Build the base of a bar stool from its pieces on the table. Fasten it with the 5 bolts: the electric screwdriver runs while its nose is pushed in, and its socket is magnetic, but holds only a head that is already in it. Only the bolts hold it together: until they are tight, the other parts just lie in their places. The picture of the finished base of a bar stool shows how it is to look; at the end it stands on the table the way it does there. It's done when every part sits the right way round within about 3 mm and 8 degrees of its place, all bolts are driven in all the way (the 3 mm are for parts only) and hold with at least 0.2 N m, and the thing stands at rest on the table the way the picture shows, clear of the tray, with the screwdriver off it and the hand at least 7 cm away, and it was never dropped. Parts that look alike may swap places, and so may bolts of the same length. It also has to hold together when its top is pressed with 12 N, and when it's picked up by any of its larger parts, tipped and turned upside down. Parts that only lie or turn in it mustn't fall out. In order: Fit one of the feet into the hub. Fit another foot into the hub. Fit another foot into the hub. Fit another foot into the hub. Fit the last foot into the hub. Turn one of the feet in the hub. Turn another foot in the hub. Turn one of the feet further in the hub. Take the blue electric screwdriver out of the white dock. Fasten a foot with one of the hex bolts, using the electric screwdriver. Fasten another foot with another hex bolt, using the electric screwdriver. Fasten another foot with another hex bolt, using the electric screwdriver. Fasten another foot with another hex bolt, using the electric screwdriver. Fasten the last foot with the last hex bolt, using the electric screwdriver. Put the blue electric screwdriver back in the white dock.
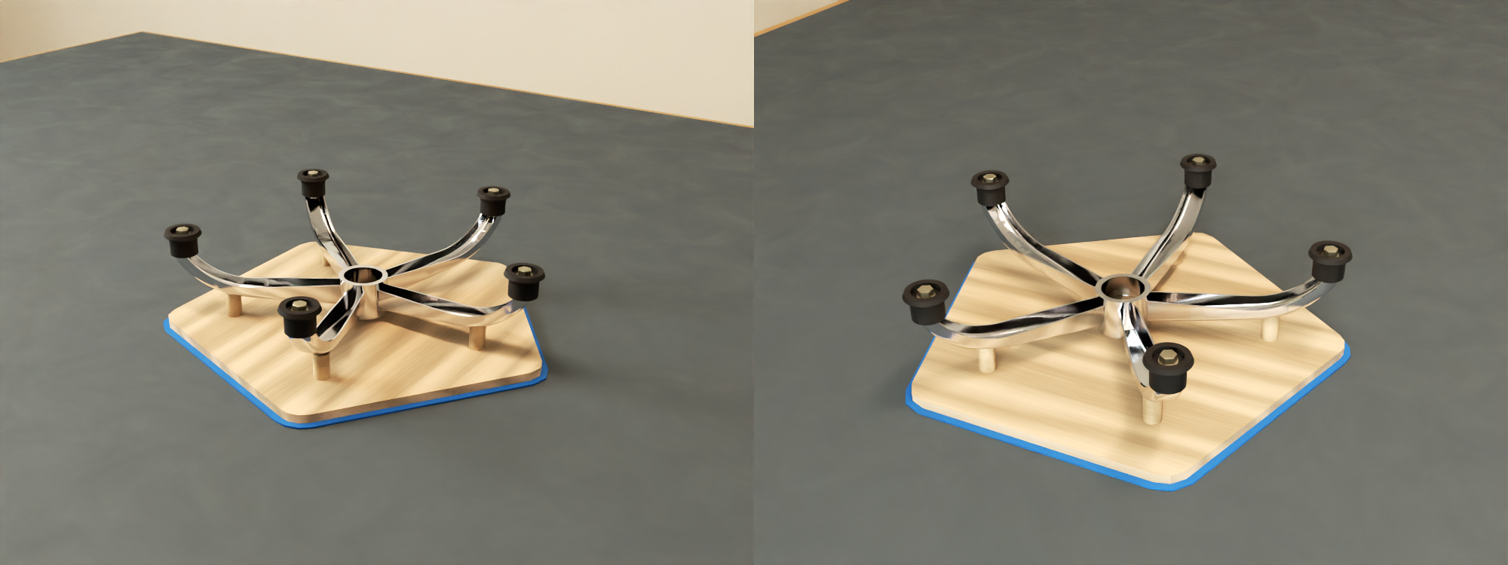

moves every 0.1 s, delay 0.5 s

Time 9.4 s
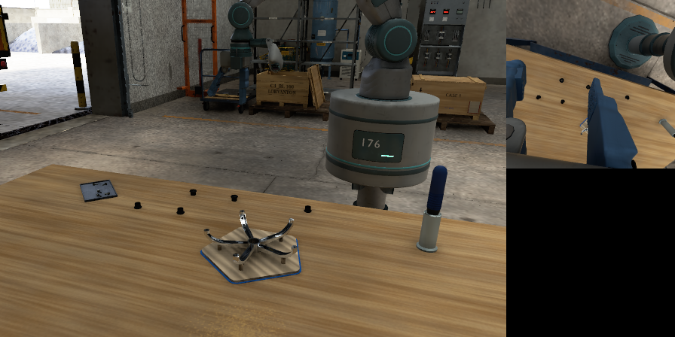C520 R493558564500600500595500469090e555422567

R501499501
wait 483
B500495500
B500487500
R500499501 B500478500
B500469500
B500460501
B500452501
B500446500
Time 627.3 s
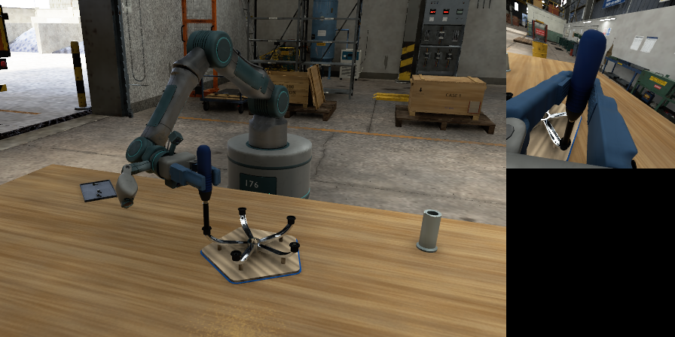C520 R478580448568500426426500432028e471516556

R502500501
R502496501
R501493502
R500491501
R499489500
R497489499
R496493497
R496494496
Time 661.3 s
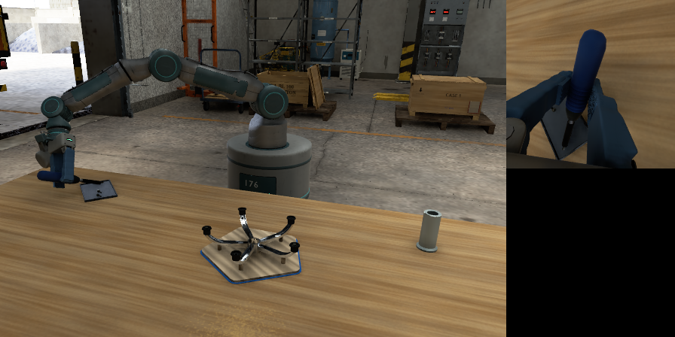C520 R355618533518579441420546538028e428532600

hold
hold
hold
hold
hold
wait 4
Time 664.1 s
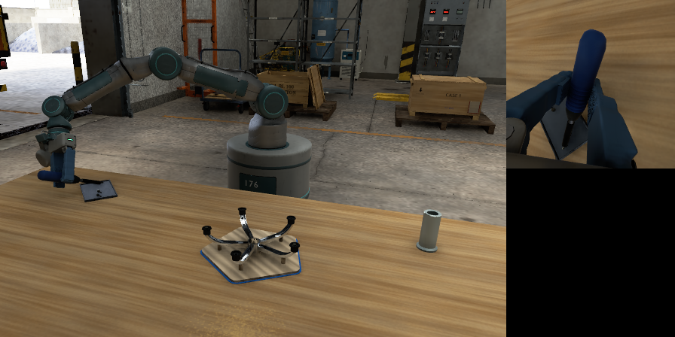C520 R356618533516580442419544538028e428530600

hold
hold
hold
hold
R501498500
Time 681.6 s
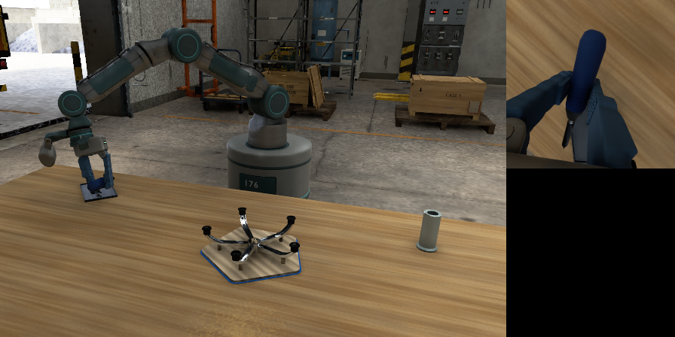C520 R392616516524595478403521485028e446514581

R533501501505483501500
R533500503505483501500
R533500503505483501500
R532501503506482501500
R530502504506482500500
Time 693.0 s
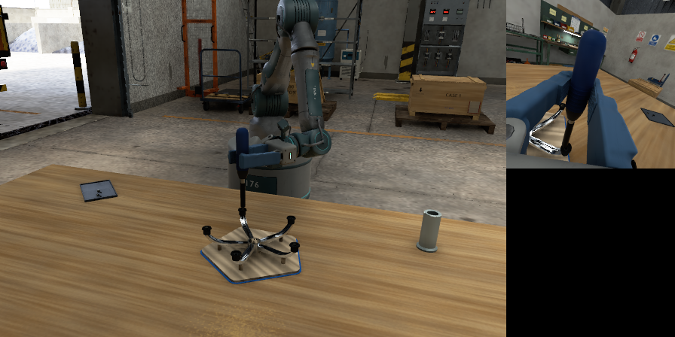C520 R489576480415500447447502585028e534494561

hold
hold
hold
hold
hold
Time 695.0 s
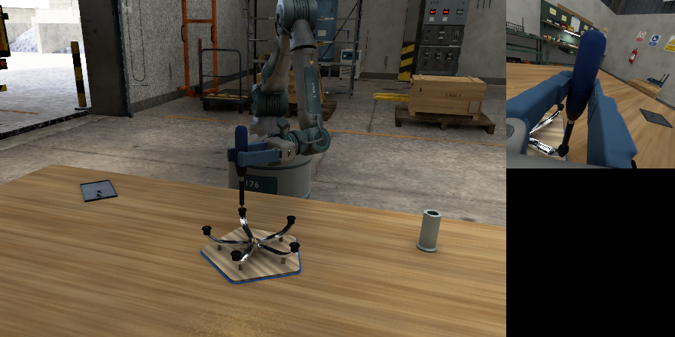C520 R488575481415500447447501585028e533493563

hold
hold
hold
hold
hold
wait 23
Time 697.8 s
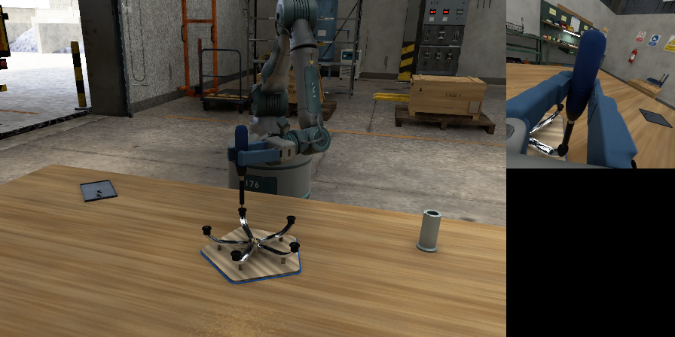C520 R488574481415500447447501585028e533492563

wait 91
R499499501
R500500501
R500501501
R501501501
R500500502
hold
R499499502
R499500501
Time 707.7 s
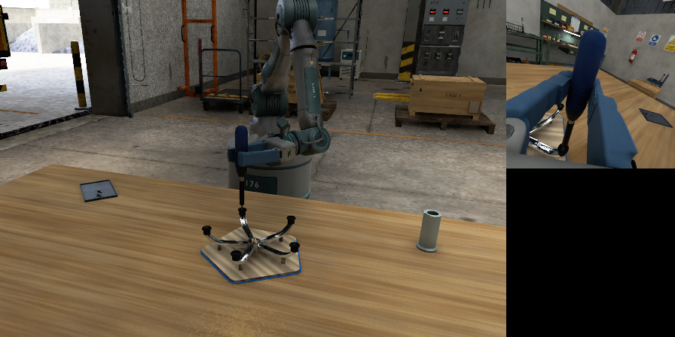C520 R489575481415500447447501585028e533493563

R499501501
R499502501
R499498501
hold
hold
hold
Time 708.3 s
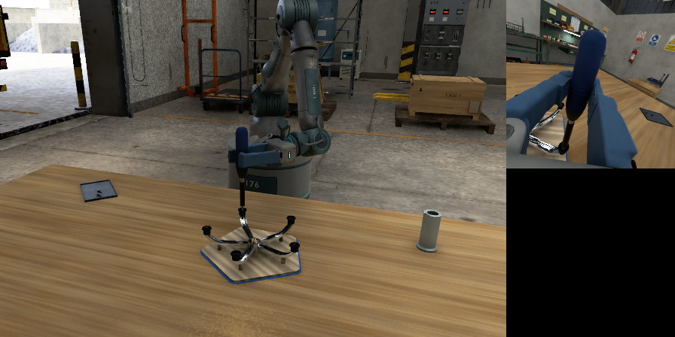C520 R489576482415500447447501585028e534493562

hold
hold
hold
hold
hold
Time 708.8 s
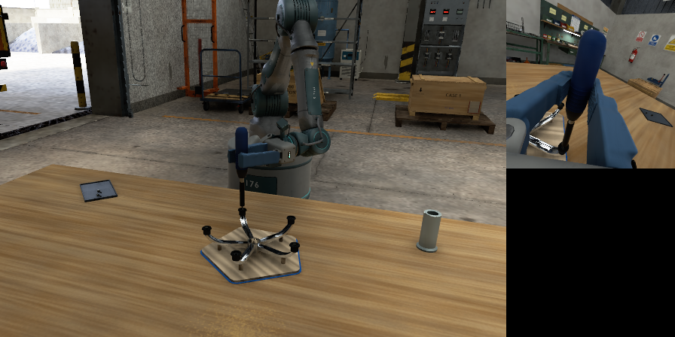C520 R489576482415500447447501585028e533493562

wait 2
R499497501
R499498501
R499499501
R500500501
R500501501
R500501501
R499501502
R499500502
hold
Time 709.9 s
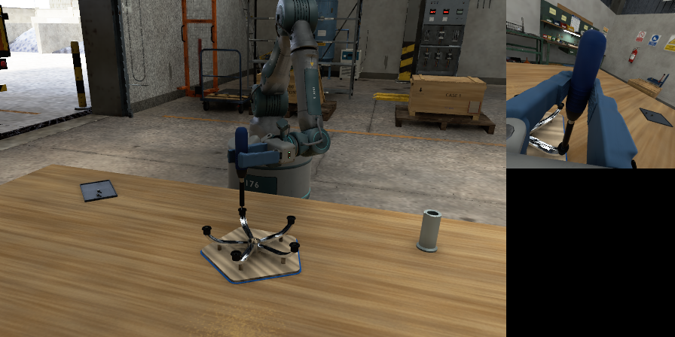C520 R489576481415500447447501585028e533493562

hold
hold
hold
R499499501
R499500501
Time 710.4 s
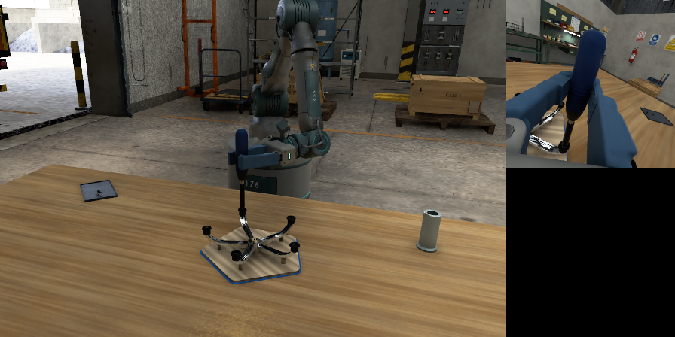C520 R489577482415500447447501585028e534494561

R499501501
R500500501
R500501501
hold
R499502500
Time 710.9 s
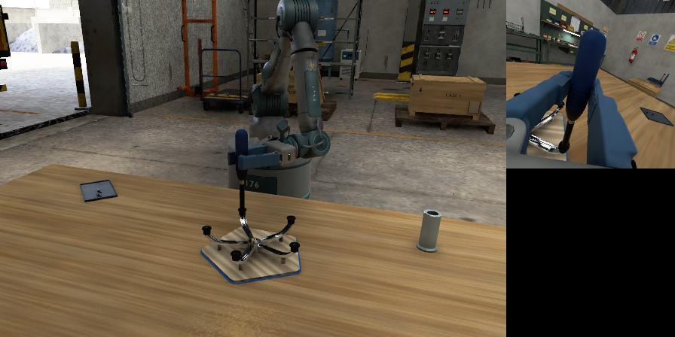C520 R489577482415500447447501585028e534494561

R499502500
R500502501
R499503501
hold
hold
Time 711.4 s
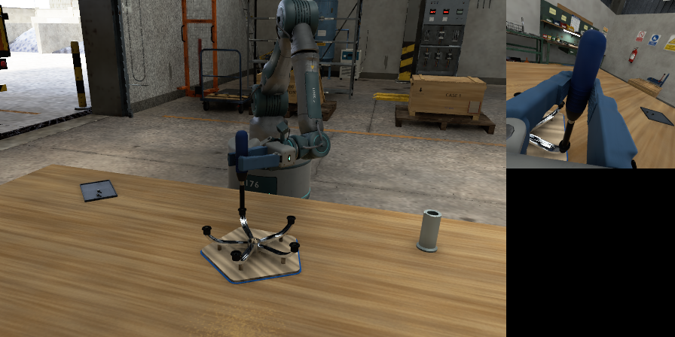C520 R489578481415500447447501585028e534495561

hold
hold
hold
hold
hold
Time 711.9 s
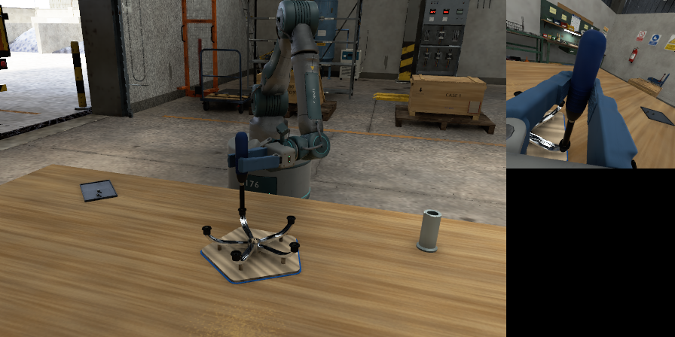C520 R489578481415501447447501585028e534495560

hold
hold
hold
hold
hold
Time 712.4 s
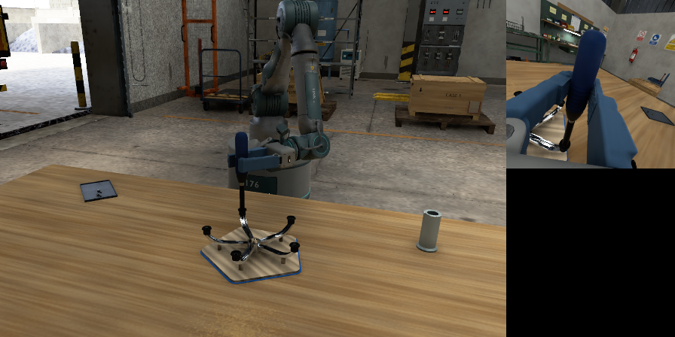C520 R489579481415501447447501585028e534495560

hold
hold
hold
hold
R499498501
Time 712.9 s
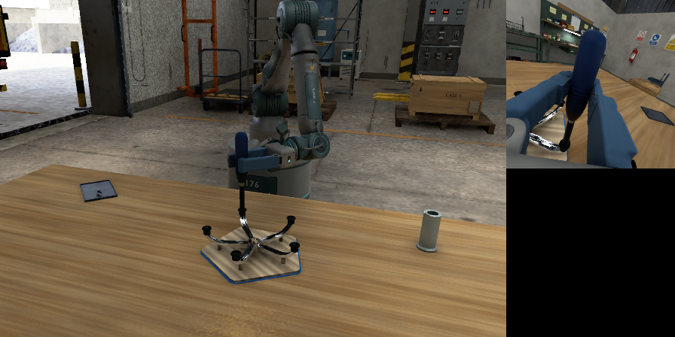C520 R489579481415501447447501585028e534495560

R499496501
R499494501
R500491502
R499490502
R499494502
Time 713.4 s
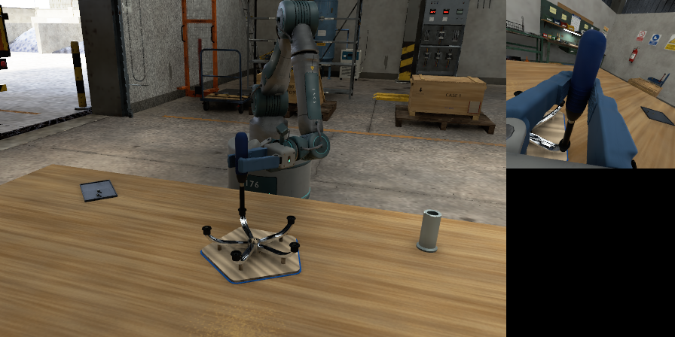C520 R489579481415501447447501585028e534495560

R499497501
hold
hold
hold
hold
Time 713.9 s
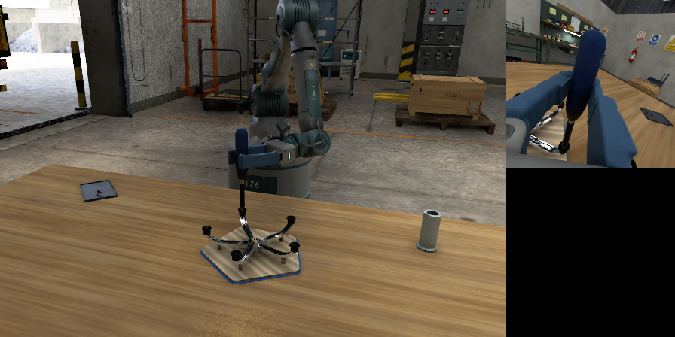C520 R489576481415500447447501585028e533493562

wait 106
R499499501
R500500501
R500501501
hold
R500499501
hold
hold
hold
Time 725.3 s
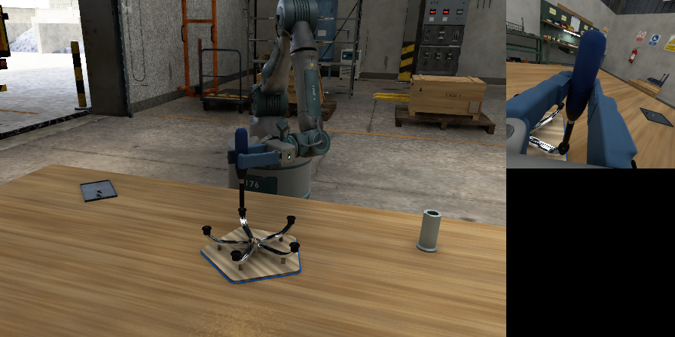C520 R489576481415500447447501585028e533494562

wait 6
R499501501
R499503502
R499504502
R499505501
R499504501
hold
R500503502
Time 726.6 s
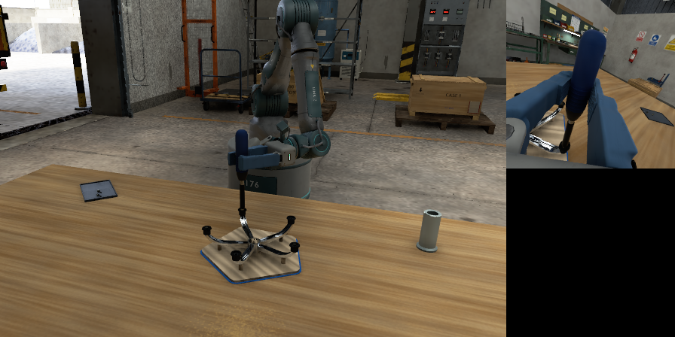C520 R489578481415500447447501585028e534494561

R501504502
R501504501
R500504501
hold
hold
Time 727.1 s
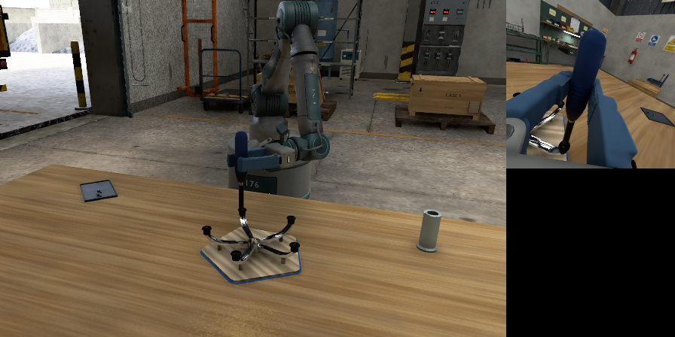C520 R488578481415499447447501585028e534496560

R501505501
hold
hold
hold
hold
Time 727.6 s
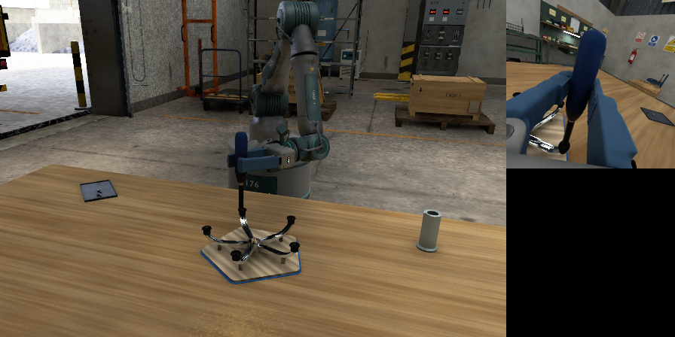C520 R488578481415499447447501585028e534496559

R501504502
hold
hold
R500505502
hold
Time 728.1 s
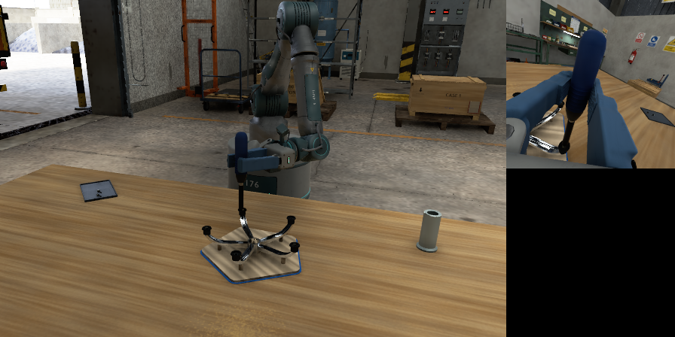C520 R488578481415499448448501585028e534496559

hold
R501505501
hold
hold
hold
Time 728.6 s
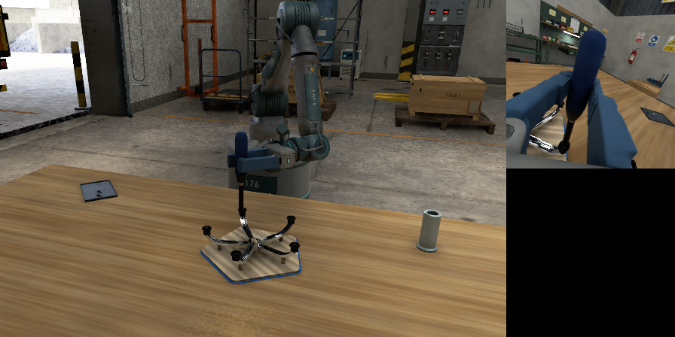C520 R488578481415499448448501585028e534496559

hold
hold
hold
hold
hold
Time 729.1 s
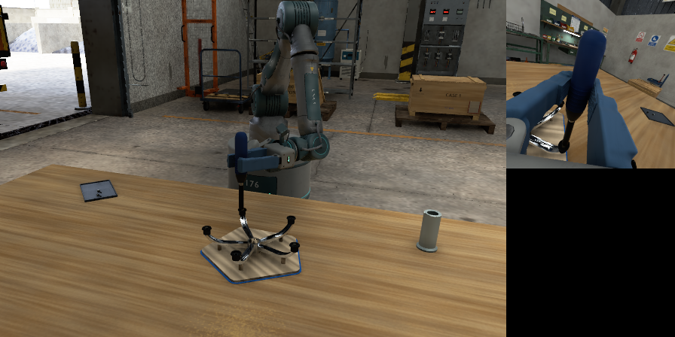C520 R488579481415500447447501585028e534496560

hold
hold
hold
hold
hold
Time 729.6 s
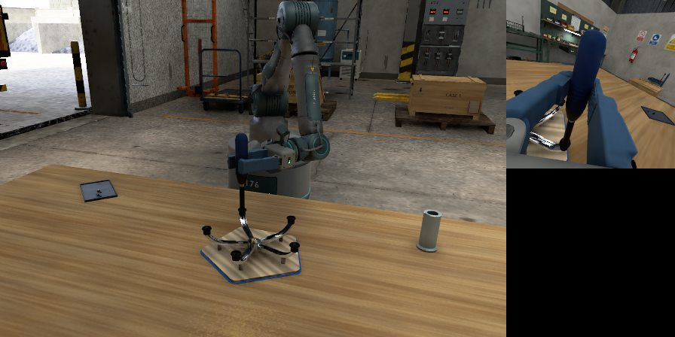C520 R489579481415501447447501585028e534496560

hold
hold
hold
hold
hold
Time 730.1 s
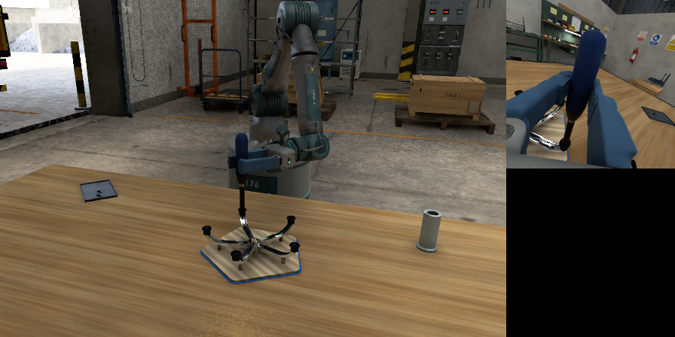C520 R489579481415500447447501585028e534496560

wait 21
R499501501
R499499501
R499497501
R499495501
R499493501
R499492501
R499492501
R500496501
hold
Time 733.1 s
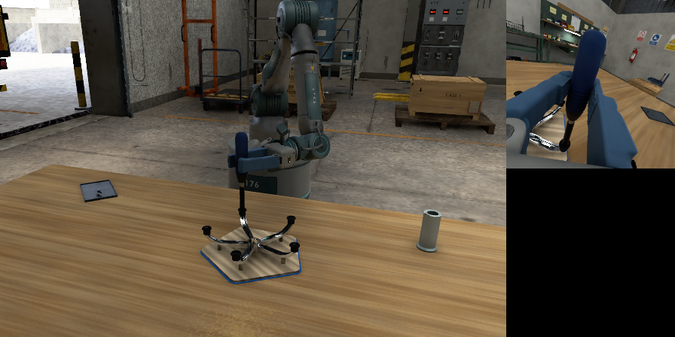C520 R489579481415501447447501585028e534495560

hold
hold
hold
hold
hold
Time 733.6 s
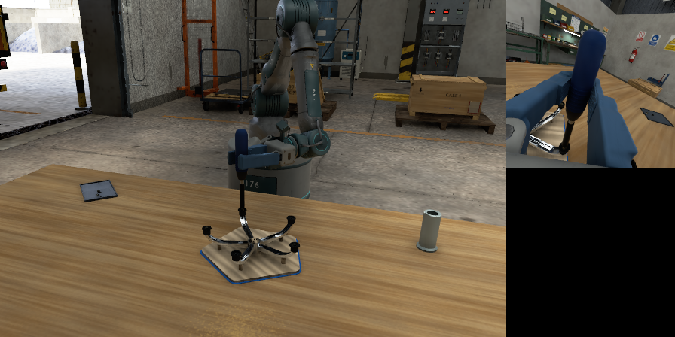C520 R489577481415500447447501585028e534494561

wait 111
R500499502
R499500502
hold
hold
hold
hold
hold
hold
hold
hold
hold
hold
R500499501
R500501501
R500503502
R499504502
R499505501
R499504501
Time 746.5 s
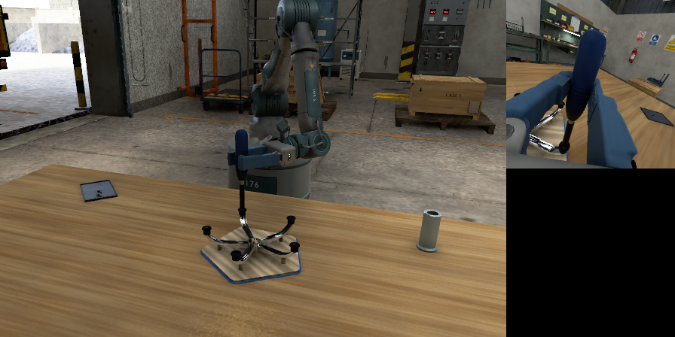C520 R489577481415500447447501585028e534494561

hold
hold
R500504502
hold
R501504501
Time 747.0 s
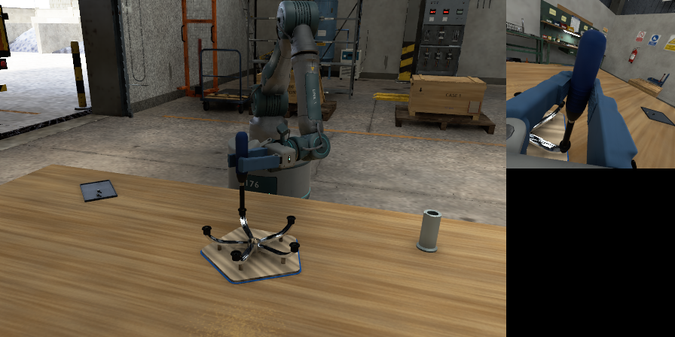C520 R489578481415499447447501585028e534495560

R501504500
hold
R500505502
hold
hold
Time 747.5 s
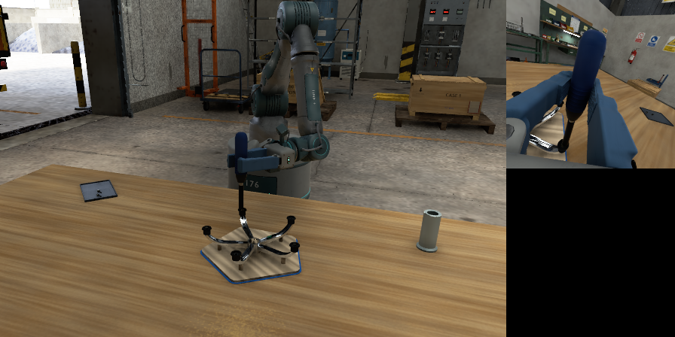C520 R489579482415500447447500585028e534496560

hold
hold
R501504501
hold
hold
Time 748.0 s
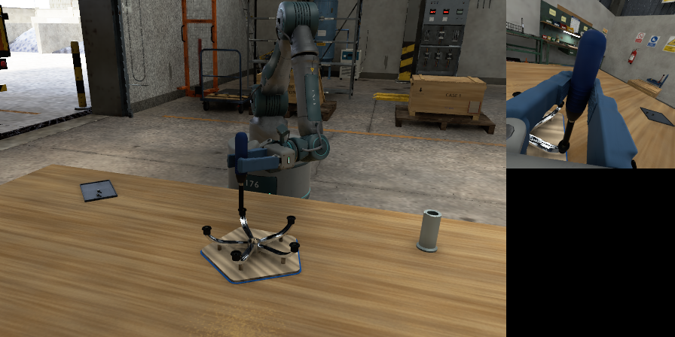C520 R488579481415499448448501585028e534496559

R501505502
hold
hold
hold
hold
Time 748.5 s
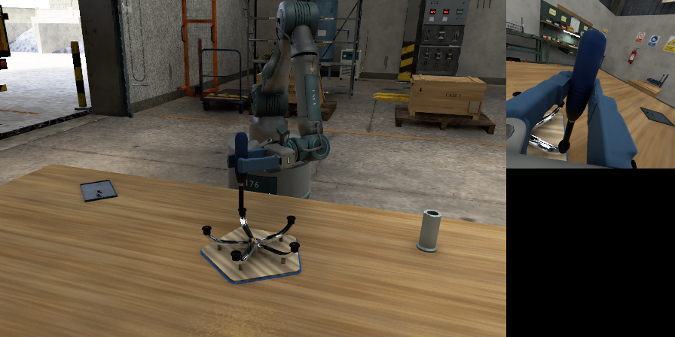C520 R488579481415499447447501585028e534496559

R499502501
hold
hold
hold
hold
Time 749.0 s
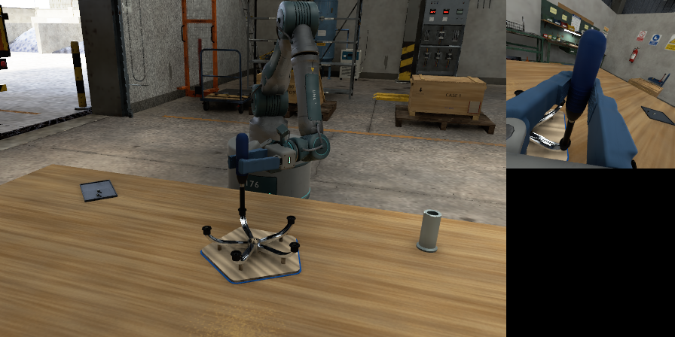C520 R489580481415500447447501585028e534496560

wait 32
R499503501
R498504501
R498504501
hold
R499505501
hold
hold
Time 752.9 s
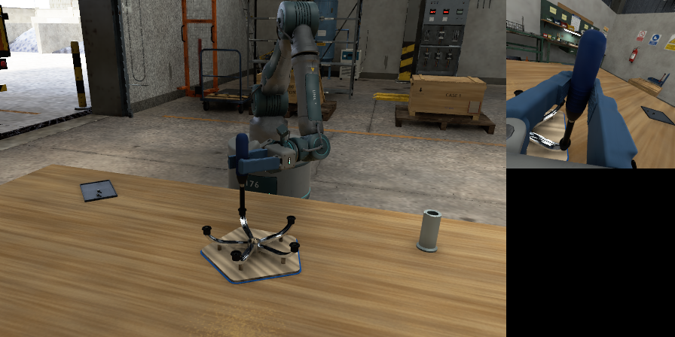C520 R489580481415500447447501585028e534496560

hold
hold
hold
R499504501
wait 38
R499502501
R499500502
R499496502
R499493501
R499491502
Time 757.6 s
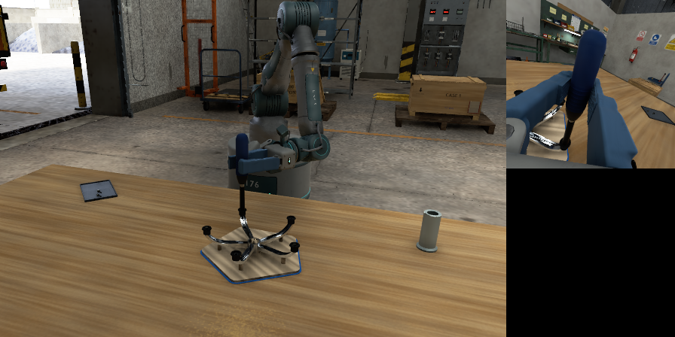C520 R489580481415500447447501585028e534496559

R499488503
R497488505
R495492506
R495494506
R497495505
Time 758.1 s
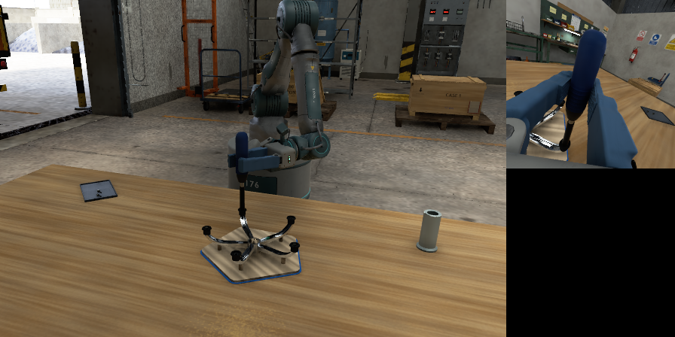C520 R489578481415501447447501585028e534494561

hold
R499498502
hold
hold
hold
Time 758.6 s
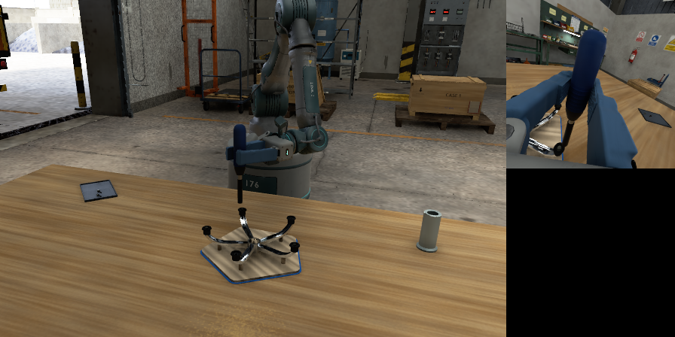C520 R487574484415500447447501585028e532491564

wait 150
R497499502
R493499504500501499500
R484500507500504497500
R474501512501507494500
R464503517502509491500
R454505522503512489500
R449507524503514488500
R447507525503514488500
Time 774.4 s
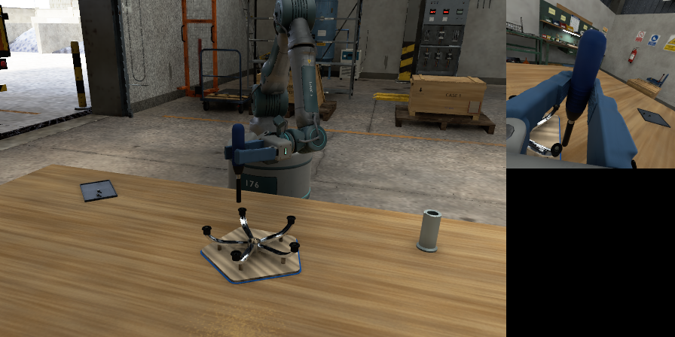C520 R486574484415501448448501585028e532491564

R448506525503514488500
R449507525503514488500
R451510526502514488500
R454512526502513488500
R456512526503513488500
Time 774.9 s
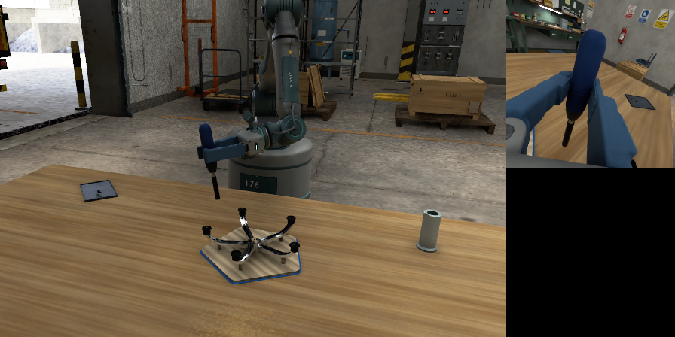C520 R465577493408517465465504594028e522487568

R455511526503514488500
R454511527503514488500
R453511529503514488500
R454511530503514488500
R455511529502513489500
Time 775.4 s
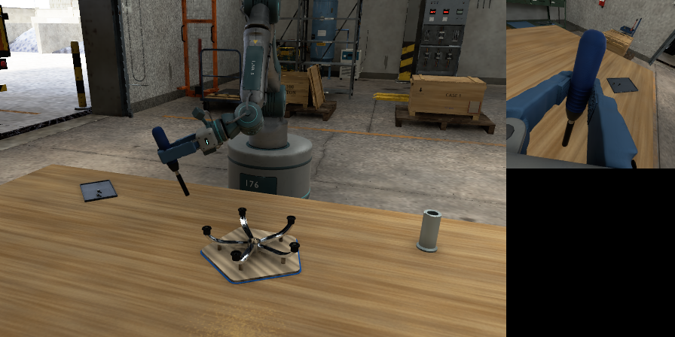C520 R438583507408539491491504600028e508484572

R456511528502513489500
R457510529503514489500
R459509529503514489500
R462510529503513489500
R463510530503513489500
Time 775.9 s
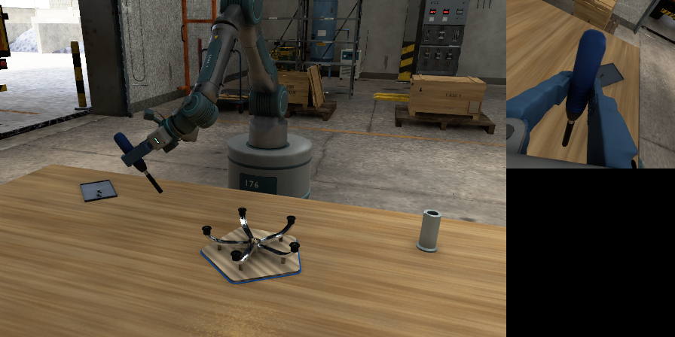C520 R412591521421559517518496598028e492487573

R462511531503514489500
R462511532502514489500
R463511533503513489500
R465509532503513490500
R467508531503513490500
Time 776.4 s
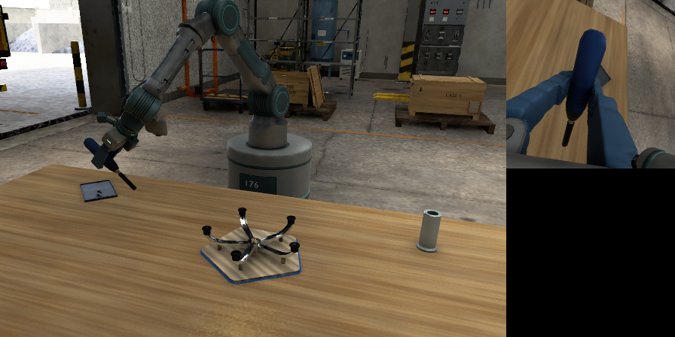C520 R389597537443572538540484590028e474495574

R470508528503512490500
R474509524502511492500
R480510519502508494500
R488511513502505496500
R495511508501503498500
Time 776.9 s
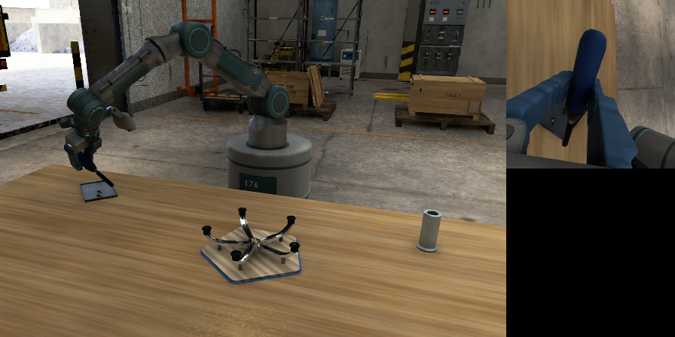C520 R369604554472579554557468576028e452512575

R498507504
R500503502
hold
hold
hold
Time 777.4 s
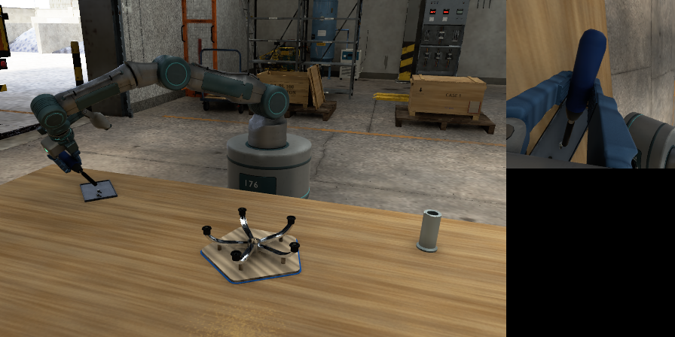C520 R356611566495580560563456563028e437537578

hold
hold
hold
hold
hold
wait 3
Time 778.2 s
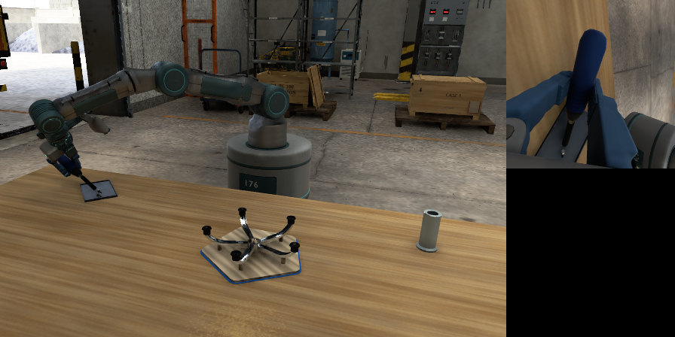C520 R355614567496580561564455563028e435540578

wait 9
R502498500
R502500500499500499500
R503502499499500498500
R503504498498500497500
R504504497497500496500
R505505498497499496500
R505505498498499497500
R503504499498500497500
R502504499498500497500
R502504500498500498500
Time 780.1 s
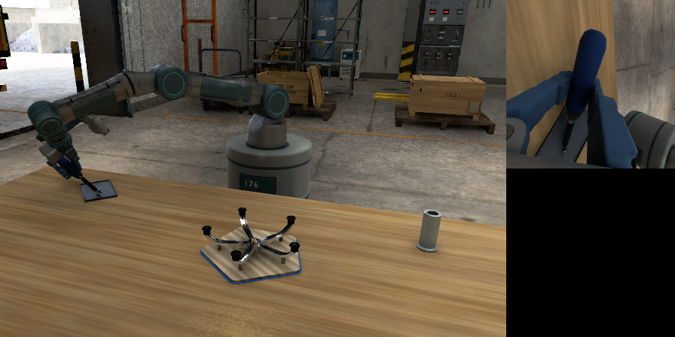C520 R355616566499581559562454564028e435543578

R503501500
R503500500
R503499499
hold
R502498500
